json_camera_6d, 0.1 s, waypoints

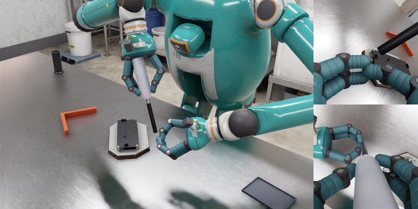R -28 -42 865, 17 98 14, -96 13 26, 18, tips 0 -17 143, 12 20 145, -12 16 145. L 4 100 886, -89 23 40, 1 -86 51, 0, tips 0 5 129, 12 -4 130, -12 -3 130. Base. Camera 608, -1 -88 -47
{"right": {"position": [-0.028, -0.042, 0.865], "rotation": [-0.237, 0.175, -0.956, -0.957, 0.130, 0.261], "gripper": 0.018, "thumb": [0.000, -0.017, 0.143], "index": [0.012, 0.020, 0.145], "middle": [-0.012, 0.016, 0.145]}, "left": {"position": [0.004, 0.100, 0.886], "rotation": [-0.460, -0.458, -0.761, 0.009, -0.859, 0.512], "gripper": 0.000, "thumb": [0.000, 0.005, 0.129], "index": [0.012, -0.004, 0.130], "middle": [-0.012, -0.003, 0.130]}, "base": [0.000, 0.000, 0.000]}

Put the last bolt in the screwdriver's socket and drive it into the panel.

{"right": {"position": [-0.033, -0.047, 0.874], "rotation": [-0.212, 0.134, -0.968, -0.953, 0.192, 0.235], "gripper": 0.004, "thumb": [0.000, 0.009, 0.129], "index": [0.012, -0.007, 0.133], "middle": [-0.012, -0.001, 0.139]}, "left": {"position": [0.004, 0.100, 0.885], "rotation": [-0.459, -0.456, -0.763, 0.001, -0.859, 0.513], "gripper": 0.000, "thumb": [0.000, 0.003, 0.128], "index": [0.012, -0.002, 0.129], "middle": [-0.012, -0.002, 0.129]}, "base": [0.000, 0.000, 0.000]}
